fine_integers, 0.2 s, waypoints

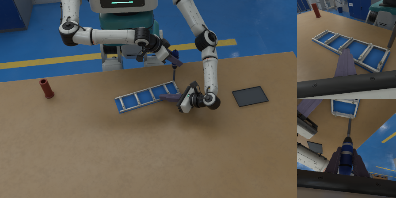R 342 246 923, -22 59 -78, -94 -34 1, 30. L 446 170 787, -45 -80 -39, -87 49 -1, 0. Base. Camera 1350 150 1920, -62 -3 -78, 1 100 -5
34171,24598,92258,-21669,15207,7756,3034,44565,17036,78658,10323,-17637,6867,0,0,0,0

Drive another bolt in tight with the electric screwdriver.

34258,24750,92048,-21624,15188,7781,2,44507,17111,78187,10451,-17697,6759,7,-6,-20,-5
